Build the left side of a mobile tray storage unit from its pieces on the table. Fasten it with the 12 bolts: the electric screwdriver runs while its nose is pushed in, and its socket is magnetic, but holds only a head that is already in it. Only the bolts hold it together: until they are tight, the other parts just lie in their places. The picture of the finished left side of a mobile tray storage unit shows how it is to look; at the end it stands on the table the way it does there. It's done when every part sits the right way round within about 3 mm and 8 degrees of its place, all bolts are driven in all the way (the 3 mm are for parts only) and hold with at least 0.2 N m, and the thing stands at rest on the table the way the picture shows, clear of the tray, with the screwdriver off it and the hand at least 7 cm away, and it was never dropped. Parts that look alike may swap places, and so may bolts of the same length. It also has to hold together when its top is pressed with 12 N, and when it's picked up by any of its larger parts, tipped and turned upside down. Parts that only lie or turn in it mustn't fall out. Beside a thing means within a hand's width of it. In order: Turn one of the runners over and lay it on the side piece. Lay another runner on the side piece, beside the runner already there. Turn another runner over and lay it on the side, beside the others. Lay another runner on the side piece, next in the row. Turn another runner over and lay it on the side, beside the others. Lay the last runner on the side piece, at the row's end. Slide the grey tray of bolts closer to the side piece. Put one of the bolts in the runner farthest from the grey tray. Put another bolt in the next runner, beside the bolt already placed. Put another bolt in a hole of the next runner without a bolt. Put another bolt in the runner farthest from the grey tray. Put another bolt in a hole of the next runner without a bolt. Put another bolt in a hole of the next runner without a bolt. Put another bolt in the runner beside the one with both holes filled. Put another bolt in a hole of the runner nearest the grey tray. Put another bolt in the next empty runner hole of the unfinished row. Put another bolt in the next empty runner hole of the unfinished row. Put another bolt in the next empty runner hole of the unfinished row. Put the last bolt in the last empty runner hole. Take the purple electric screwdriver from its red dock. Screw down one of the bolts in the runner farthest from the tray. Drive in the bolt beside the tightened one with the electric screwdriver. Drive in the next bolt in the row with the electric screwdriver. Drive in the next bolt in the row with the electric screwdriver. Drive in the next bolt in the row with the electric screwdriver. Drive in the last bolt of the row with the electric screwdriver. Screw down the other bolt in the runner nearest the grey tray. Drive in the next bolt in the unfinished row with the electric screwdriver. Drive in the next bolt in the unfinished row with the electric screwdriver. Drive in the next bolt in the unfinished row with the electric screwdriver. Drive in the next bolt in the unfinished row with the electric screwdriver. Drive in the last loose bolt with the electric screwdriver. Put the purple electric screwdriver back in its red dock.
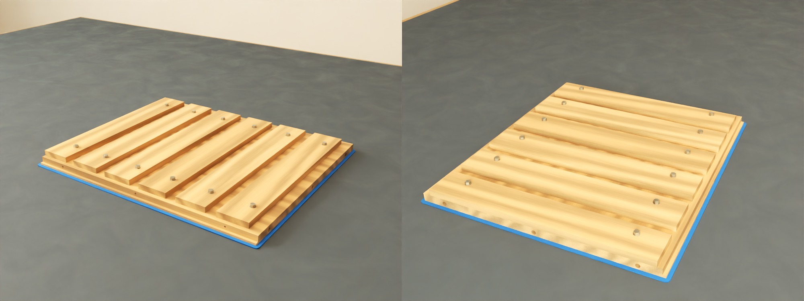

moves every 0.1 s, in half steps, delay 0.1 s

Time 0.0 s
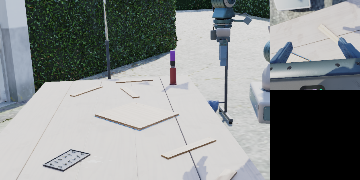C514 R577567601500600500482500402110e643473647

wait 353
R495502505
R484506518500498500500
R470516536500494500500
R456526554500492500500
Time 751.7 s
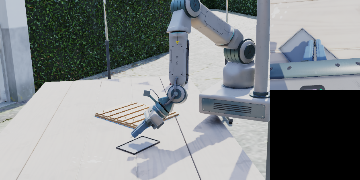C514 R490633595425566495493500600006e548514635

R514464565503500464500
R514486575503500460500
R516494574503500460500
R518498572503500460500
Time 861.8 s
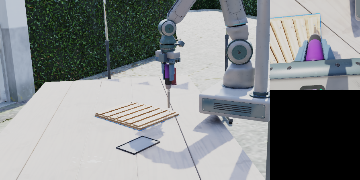C514 R531598671500600500570500428031e592476681

R500498500
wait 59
R502500501
R506508507
R508514508
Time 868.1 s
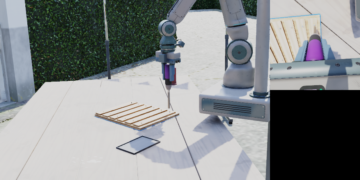C514 R531599672500600500570500428031e591476681

R504516507
R501510504
R499508502
R500506500
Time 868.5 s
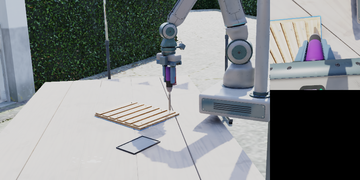C514 R532602673500600500570500429031e590476681

R498504500
R500504502
R500506502
hold
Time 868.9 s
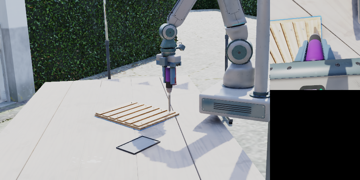C514 R532602673500600500570500429031e588477682

R500506500
hold
hold
hold
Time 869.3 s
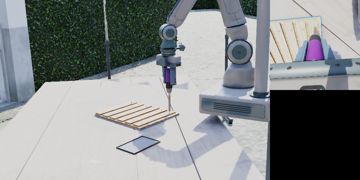C514 R532603673500600500570500428031e588477682

hold
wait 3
R502504501
hold
R502506501
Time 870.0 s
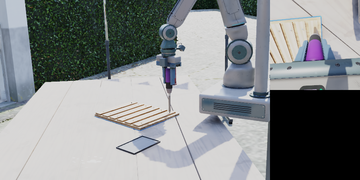C514 R532603673500600500570500428031e588477682

hold
hold
hold
R502506501
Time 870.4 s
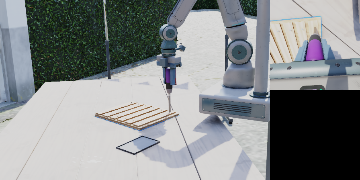C514 R532604673500600500570500428031e588477682

hold
hold
hold
R502506501
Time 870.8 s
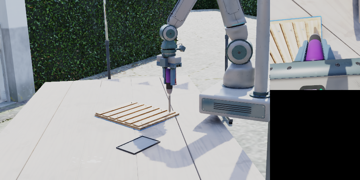C514 R532604673499600500570500428031e588477682

hold
hold
R502506500
hold
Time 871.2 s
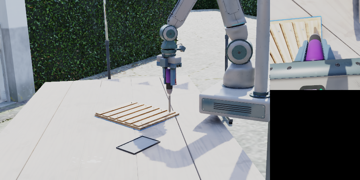C514 R532604673499600500570500429031e588477682

hold
R500506502
hold
hold
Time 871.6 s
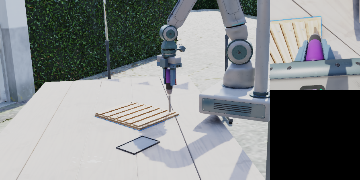C514 R532604673500600500570500429031e587477682

R502506501
hold
hold
hold
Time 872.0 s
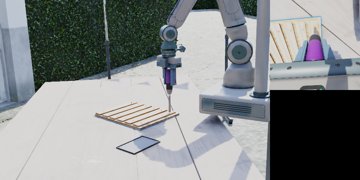C514 R532604673499600500570500429031e587477682

R502506500
hold
hold
R502506501
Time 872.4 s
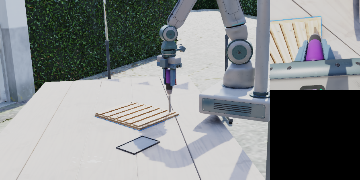C514 R532604673499600500570500428031e587477682

hold
hold
hold
R502506501
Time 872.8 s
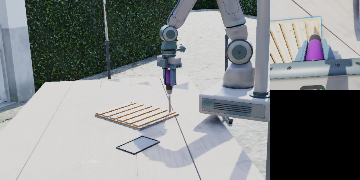C514 R532604673499600500570500428031e587477682

hold
hold
hold
R502506500
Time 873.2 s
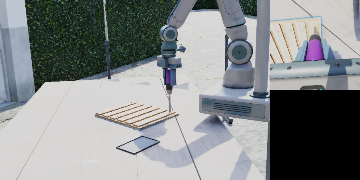C514 R532605673499600500570500428031e587477682

hold
hold
R500506502
hold
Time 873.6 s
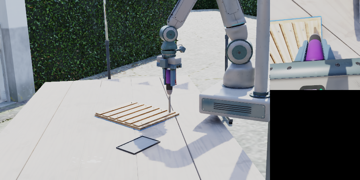C514 R532605673499600500570500428031e587477682

hold
R502506501
hold
hold
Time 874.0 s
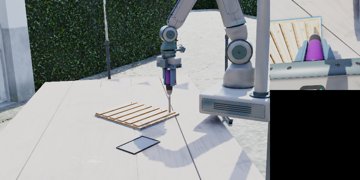C514 R532605673500600500570500429031e587477682

R502506500
hold
hold
R502506501
